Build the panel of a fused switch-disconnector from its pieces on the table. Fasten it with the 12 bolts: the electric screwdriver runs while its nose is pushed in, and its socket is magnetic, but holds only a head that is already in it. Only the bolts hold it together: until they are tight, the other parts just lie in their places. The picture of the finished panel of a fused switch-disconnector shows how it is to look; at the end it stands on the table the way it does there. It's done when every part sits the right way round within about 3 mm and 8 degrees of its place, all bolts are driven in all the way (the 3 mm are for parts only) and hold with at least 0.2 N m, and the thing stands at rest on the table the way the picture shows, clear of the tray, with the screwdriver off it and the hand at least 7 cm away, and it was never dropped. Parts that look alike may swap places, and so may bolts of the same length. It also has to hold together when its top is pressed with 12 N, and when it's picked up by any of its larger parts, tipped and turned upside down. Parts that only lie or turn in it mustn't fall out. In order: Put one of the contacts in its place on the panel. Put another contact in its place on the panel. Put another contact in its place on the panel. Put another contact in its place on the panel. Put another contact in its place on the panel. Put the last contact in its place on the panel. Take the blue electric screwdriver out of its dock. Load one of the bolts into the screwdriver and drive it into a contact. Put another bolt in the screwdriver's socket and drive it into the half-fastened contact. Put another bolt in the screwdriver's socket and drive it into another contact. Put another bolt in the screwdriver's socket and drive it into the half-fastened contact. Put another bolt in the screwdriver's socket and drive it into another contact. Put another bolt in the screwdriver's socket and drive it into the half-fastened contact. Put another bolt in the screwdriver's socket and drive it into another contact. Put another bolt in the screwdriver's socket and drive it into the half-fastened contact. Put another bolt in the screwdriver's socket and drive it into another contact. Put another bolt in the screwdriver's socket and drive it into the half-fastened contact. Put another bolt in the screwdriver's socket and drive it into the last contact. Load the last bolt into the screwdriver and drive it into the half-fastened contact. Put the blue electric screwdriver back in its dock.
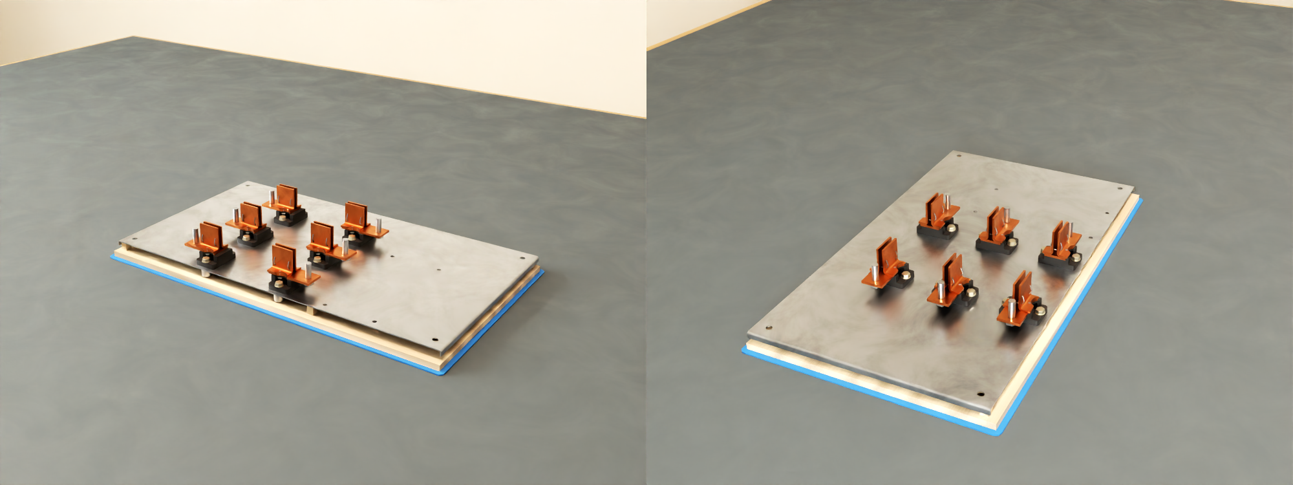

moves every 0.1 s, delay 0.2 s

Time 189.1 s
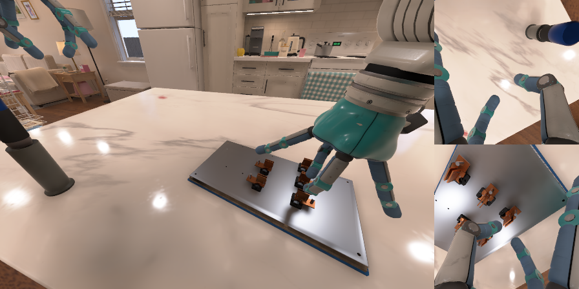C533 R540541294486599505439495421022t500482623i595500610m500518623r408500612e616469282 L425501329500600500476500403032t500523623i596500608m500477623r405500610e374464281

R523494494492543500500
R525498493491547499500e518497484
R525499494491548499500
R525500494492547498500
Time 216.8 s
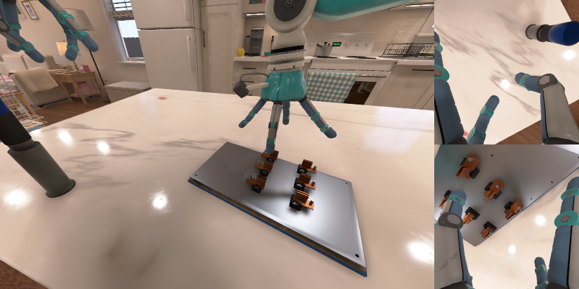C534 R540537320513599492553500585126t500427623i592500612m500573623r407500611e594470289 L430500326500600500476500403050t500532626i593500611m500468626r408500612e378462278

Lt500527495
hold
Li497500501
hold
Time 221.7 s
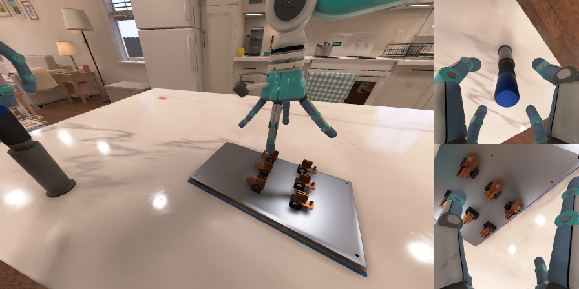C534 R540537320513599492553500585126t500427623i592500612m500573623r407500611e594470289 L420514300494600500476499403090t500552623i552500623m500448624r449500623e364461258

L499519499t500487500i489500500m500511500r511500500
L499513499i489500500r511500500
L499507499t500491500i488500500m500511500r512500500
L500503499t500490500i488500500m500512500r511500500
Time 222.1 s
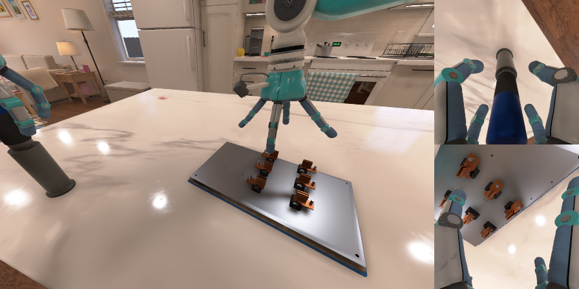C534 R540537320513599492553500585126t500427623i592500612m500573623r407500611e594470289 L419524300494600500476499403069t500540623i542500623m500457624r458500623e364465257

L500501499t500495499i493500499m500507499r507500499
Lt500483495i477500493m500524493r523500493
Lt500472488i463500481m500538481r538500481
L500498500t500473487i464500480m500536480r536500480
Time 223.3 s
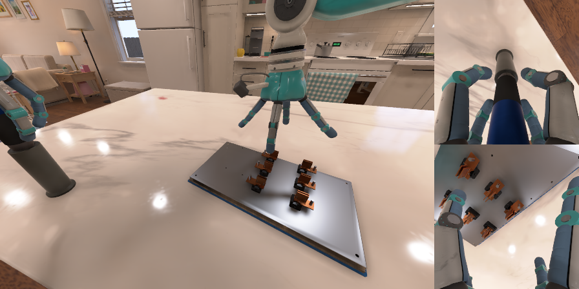C534 R540537320513599492553500585126t500427623i592500612m500573623r407500611e594470289 L419525300494600500476499403053t500533623i534500624m500467623r467500623e364466257

L500505500t500499500m500501500
L499507499
L499508499
Lt500496500i495500500m500504500r504500500
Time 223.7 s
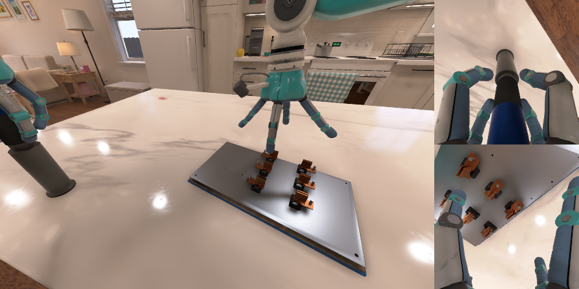C534 R540537320513599492553500585126t500427623i593500612m500573623r407500611e594470289 L419527301494600501476500403050t500532623i532500623m500468623r468500623e364466258

Lt500488500i487500500m500512500r512500500
L499506498t500488500m500512500
Ri503500497 Lt500489500i488500500m500512500r512500500
Lt500492496i488500494m500512495r511500495
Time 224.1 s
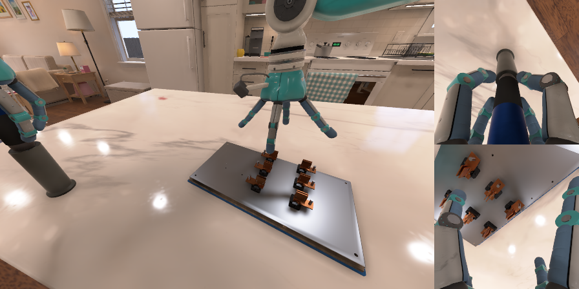C534 R536542322513599492553500585126t500427623i593500612m500573623r407500611e590475291 L416531304495600501475500403032t500522624i523500624m500476623r476500623e360471261

L499505499t500482489i475500484m500525485r525500485
Lt500472480i464500470m500536471r536500471
Ri506500495 L499505499t500472480i463500470m500536470r537500470
Lt500471479i463500468m500537469r538500469
Ri503500497 L499505499i463500468
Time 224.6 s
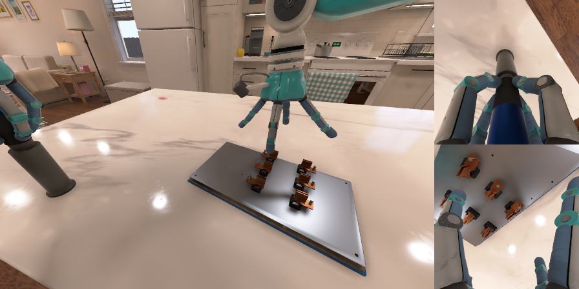C534 R536542322513599492553500585126t500427623i593500612m500573623r406500611e590475291 L415531304494600501475500403024t500519622i518500622m500482622r481500622e360471261

Ri502500498 Lm500537468
hold
Ri502500498
Ri503500497 Le500510499
hold
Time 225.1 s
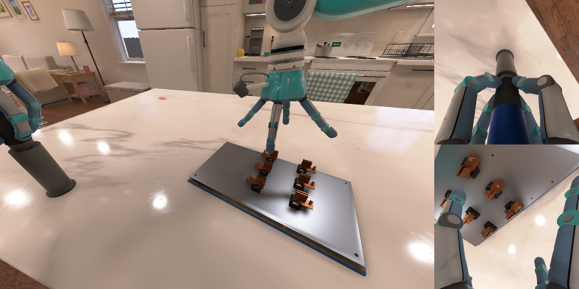C534 R536542322513599492553500585126t500427623i594500610m500573623r406500611e590475291 L415531304494600501475500403023t500519622i518500622m500482622r481500622e360471261

hold
Li462500468
hold
hold
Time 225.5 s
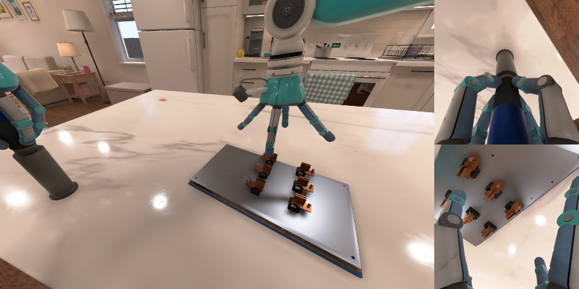C534 R535542322513599492553500585126t500427623i594500610m500573623r406500611e589474291 L414531303494600501476500403023t500519622i518500622m500482622r481500622e359473260

hold
Rr497500497
R500497500
R503494500 L499503499
R508490499 L499500499
R515483498 L499491499
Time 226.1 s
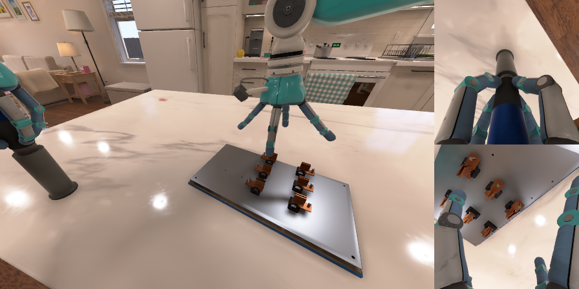C534 R536540322513599492553500585126t500427623i594500610m500573623r406500611e589473291 L414531303495600501476499403023t500519622i518500622m500482622r481500622e359473260

R521476498 L500480499500500499500
R525472497 L501468499
R526473496 L501461499500500498500
R519479497 L501457499
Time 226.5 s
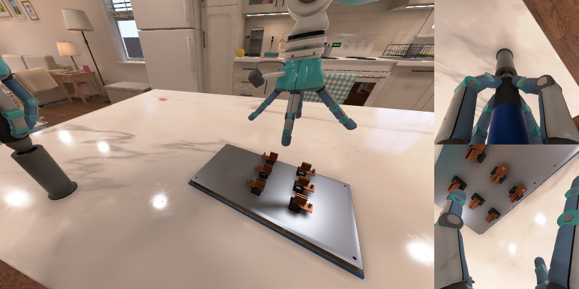C534 R544530325513599492554500584126t500427623i595500610m500573623r406500611e596467291 L413522307496600501475499403023t500519622i518500622m500482622r481500622e357469264

R511487498 L501456499499500498500
R505494499 L501457499499501498500r538500468
L500458499500500498500
L500461499500500498500
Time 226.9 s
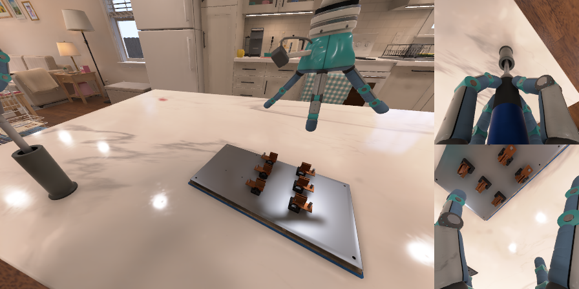C534 R548526325513599492553500585126t500427623i595500610m500573623r406500611e601464289 L413506307499600500475499403023t500519622i518500622m500482622r481500622e357462264

L501464498
L501473499
L500484500
L500492500
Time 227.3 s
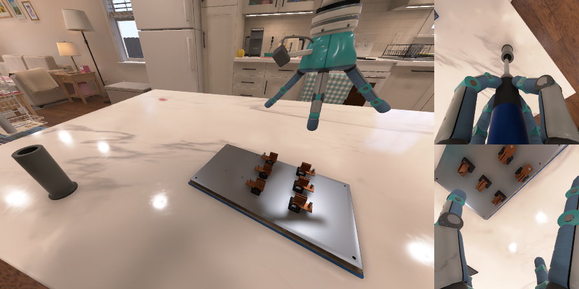C534 R548526325513599492553500584126t500427623i595500610m500573623r406500611e601464289 L414492307500600499474500403023t500519622i518500622m500482622r481500622e358457265

L500496499
hold
hold
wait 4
R499498499i502500498 L499497498 B500499504
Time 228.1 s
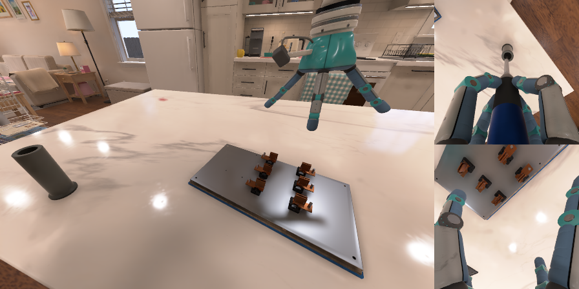C534 R548526325513599492554500584126t500427623i595500610m500573623r406500611e601464289 L414491307500600499474500403023t500519622i518500622m500482622r481500622e359457265

R496498501500499500500 L496497496500499500500 B500499512
R490498503500498500500 L492498492500497500500 B499500523
R485498504500496500500 L488498487500496500500 B499500532
R482498505501496500500 L486497485500496500500 B499501539
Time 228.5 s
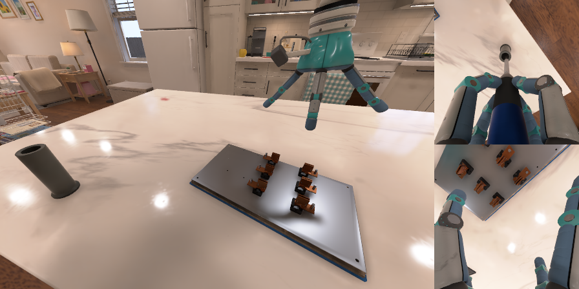C534 R542526327513599492549500587126t500427623i595500610m500573623r406500611e598464292 L409491302500600499480499402023t500519622i518500622m500482622r481500622e357456259

R483499506501496500500 L486498488500496500500 B498503548
R483499506500496500500 L486498489500496500500 B498504556
R482498505500496500500 L486498487500497500500t500472480 B499506563
R482498504500497500500 L486498488500497500500 B499508568
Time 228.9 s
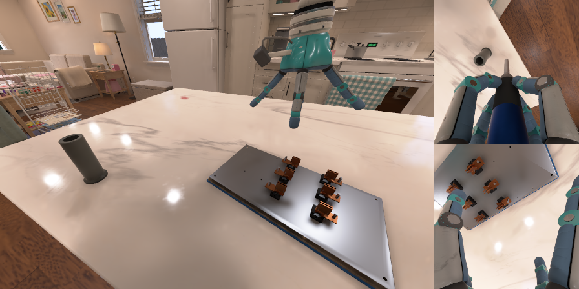C534 R540527324514599493544500590126t500427623i595500610m500573623r406500611e594466291 L408491292500600499486499401023t500519622i518500622m500482622r481500622e358451241

R484498503500497500500 L487497490500497500500 B498510572
R485498503500497500500e486497504 L488497492500497500500 B498512577
R487498502501498500500 L489498492e503486480 B498515581
R487499502500498500500r497500497 L489498493500498500500 B499517583
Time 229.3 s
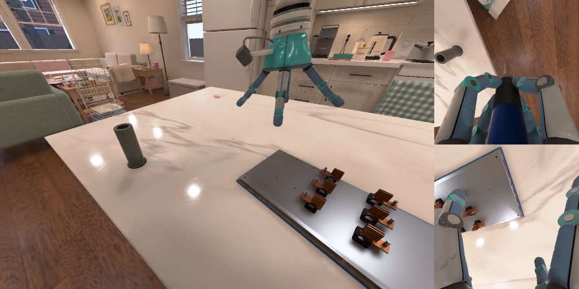C534 R524526328514599494537500593126t500427623i595500610m500573623r406500611e579466296 L395491286500600499493499400023t500519622i518500622m500482622r481500622e353444227

R488497502 L491496494 B500519585
R491501499500499500500 L493499496e501496491 B500522580
R497499500 L496498503 B500525574
R500499499500501500500 L499497505500501500500 B500527573
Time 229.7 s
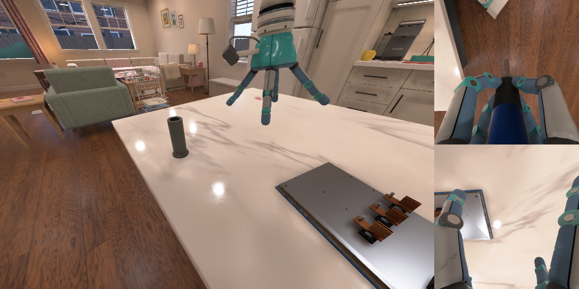C534 R523530327514599494535500594126t500427623i595500609m500573623r406500611e579469296 L395495282501600499495499400023t500519622i518500622m500482622r481500622e359443219

R501498498500502500500 L499497505500502500500 B500530566
R505499498500503500500 L501498509500503500500 B500532557
R506499497500503500500 L502498509 B499534555
R506498496500503500500 L503498508500502500500 B499536546
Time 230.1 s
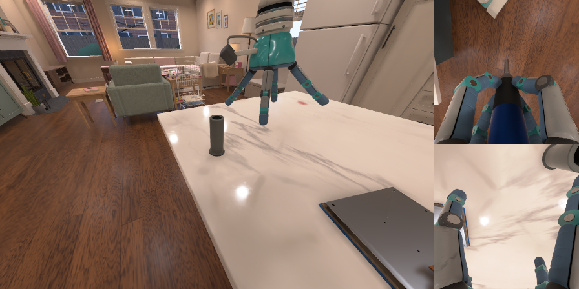C534 R525528327514599494537500593126t500427623i595500609m500573623r406500611e583466295 L396492285501600499493499400023t500519622i518500622m500482622r481500622e360443225

R507498496500503500500 L504498509500503500500 B499538542
R506498496 L503497509501503500500 B499540535
R509499496500503500500 L506498512500503500500 B498542521
R514499494500505500500 L510498513500504500500 B497543513
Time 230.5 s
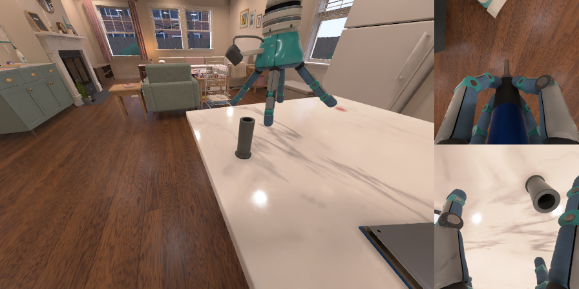C534 R530528326514599493544500590126t500427623i595500609m500573623r406500611e585466294 L398493295501600500485500401023t500519622i518500622m500482622r481500622e357447236

R513498493500504500500 L510497510500504500500 B497543511
R508498494500503500500 L506497507500503500500
R506498496500502500500 L504498506500502500500
R508499497500502500500 L506498506500502500500i463500469
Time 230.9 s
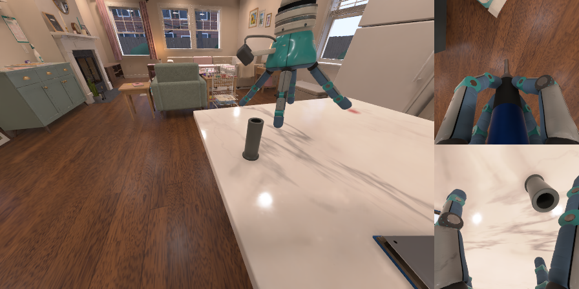C535 R541526322513599492551500586126t500427623i596500609m500573623r406500611e596464289 L407491301501600499477499403023t500519622i518500622m500482622r481500622e362450246

R506499497 L505498504
R503498497500501500500 L503498502501501500500
hold
hold
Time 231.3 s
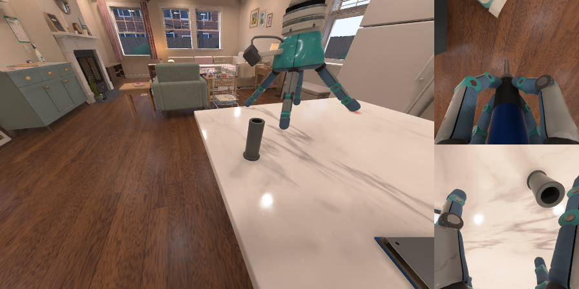C535 R544526321513599492553500585126t500427623i596500609m500573623r406500611e598464288 L409491303501600499475500403023t500519622i518500622m500482622r481500622e362452250

hold
Ri501500499
hold
B500500500
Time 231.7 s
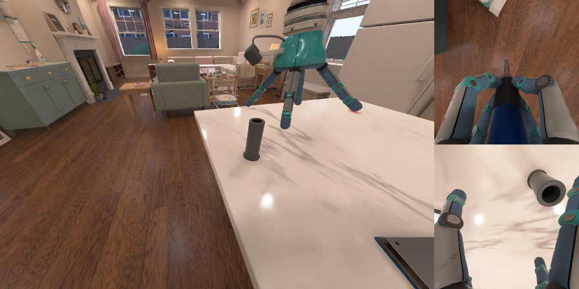C535 R544526320513599492554500584126t500427623i595500609m500573623r406500610e599464288 L409491303501600500475500403023t500519622i518500622m500482622r481500622e363452250

hold
L501498501
R496498500500499500500 L496498494500499500500
L496497493
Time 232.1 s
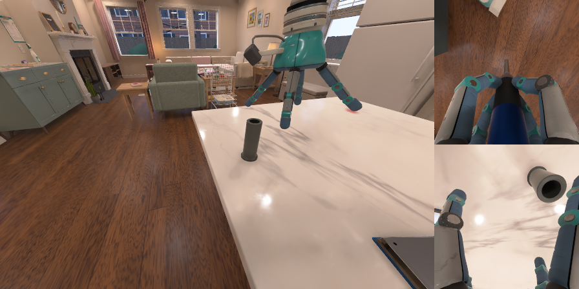C534 R542527320513599491553501585126t500427623i595500610m500573623r406500610e597465288 L408492301501600499476499403023t500519622i518500622m500482622r481500622e361453247

R500499498500500500500r497500497 L500497499
R503500500500501500500 L502498504500501500500
R502499499 L502498502 B491501500
R502497497 L502497500t500472481 B477501497
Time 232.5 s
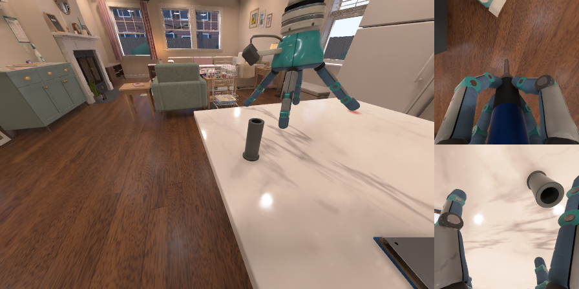C535 R544526321513599491553501585126t500427623i595500610m500573623r406500610e598464289 L409491303501600499475499403023t500519622i518500622m500482622r481500622e362451249

R503497494 L502496496 B463500499
R500497495 L500496494 B453499502
R499498499 B448499499
R501499500 L501499500 B448499498
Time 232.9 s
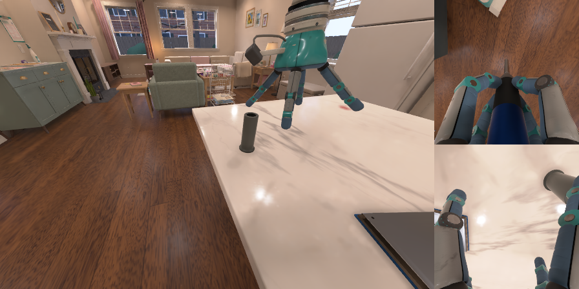C535 R539526313513599492553500585126t500427623i595500610m500573623r406500610e594464284 L404491295501600500475500403023t500519622i518500622m500482622r481500622e358452244

R503499499500501500500 L503498500 B453499497
R503498498 L503498500 B464498497
L502499502500501500500 B480498498
B493498496
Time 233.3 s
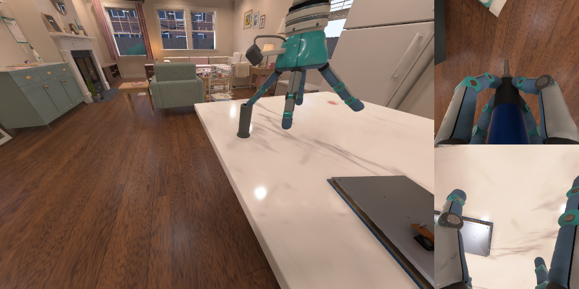C533 R541526317513599492555500584126t500427623i595500610m500573623r406500610e596465285 L406491301501600500474500404023t500519622i518500622m500482622r481500622e359453250

R503501503 L502499506 B498498490
R507499497500502500500 L506498506500502500500 B499498480
R513497492501503500500 L511496506500503500500 B499498470
R516498492500504500500 L514497510500504500500 B499497462
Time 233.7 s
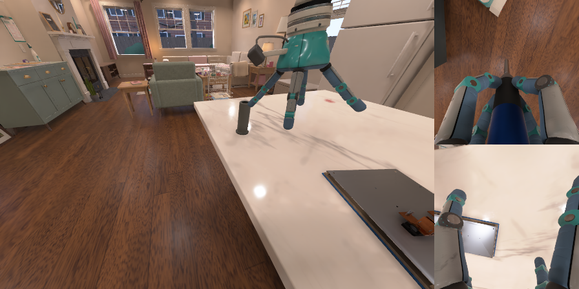C534 R542526319513599491556500583126t500427623i595500610m500573623r406500610e596464286 L407491305501600499472500404023t500519622i518500622m500482622r481500622e358454254

R516500494500504500500 L515498512500504500500 B499496454
R516499494500504500500 L515498512500504500500 B499495446
R516498493500503500500 L514497509500503500500 B499493442
R514498494500503500500 L514498507501503500500 B498491437
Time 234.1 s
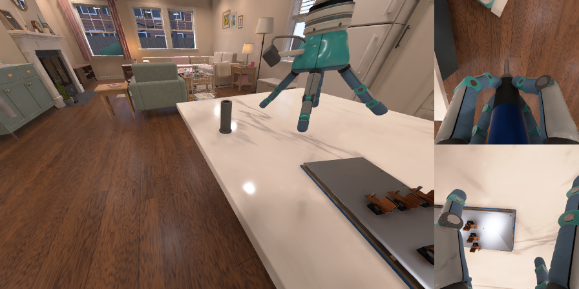C534 R555523318512599491563500578126t500427623i595500610m500573623r406500610e609461284 L420488316501600499464500407023t500519622i518500622m500482622r481500622e367455271

R514499495500503500500 L514498506 B497489431
R514498493500503500500 L514497506500502500500 B498487424
R516498493500503500500 L515497507500503500500e510501515 B499485418
R516499495 L516498508500503500500m500537467 B498483416
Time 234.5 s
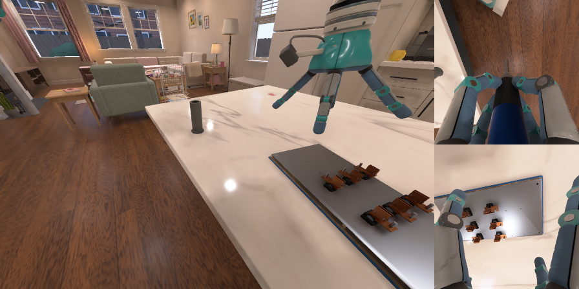C534 R560526307511599490567500574126t500427623i595500610m500573623r406500610e613464271 L425491313501600500459500409023t500519622i518500622m500482622r481500622e369460272

R511499495500501500500 L511498503500502500500 B498481417
R506498496500501500500 L506498499 B498477418
R506499499 L506498499 B498475419
R505499500 L506498498 B498472422
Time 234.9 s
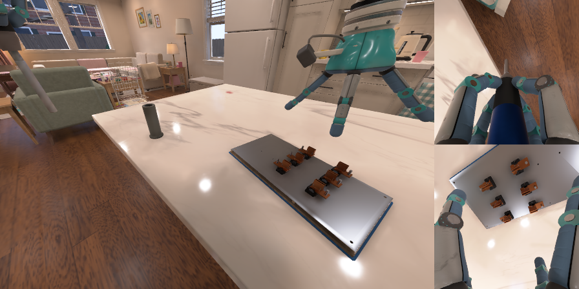C534 R565529312511599490570500572126t500427623i595500610m500573623r405500610e617466275 L430494322501600499456500410023t500519622i518500622m500482622r481500622e373463285

R503498500500499500500 L503497495500499500500 B498469426
R501498502500498500500 L500497494500498500500 B497466434
R498498504500498500500 L498498493501498500500r538500467 B497463439
R498498502500498500500 L498498492501498500500 B497461437
